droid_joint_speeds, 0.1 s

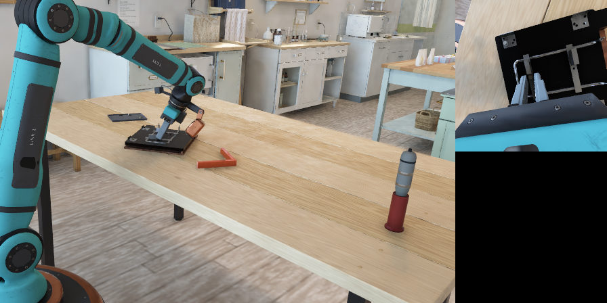R joints -3 10 107 22 78 52, 666 111 806, -24 36 -90, 84 55 0, 14. Base. Camera -366 -1097 1297, 72 62 -32, 67 -74 7

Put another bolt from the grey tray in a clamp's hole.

[0.00, 0.00, 0.00, 0.00, 0.00, 0.00, 0.81, 0.000, 0.000, 0.00]
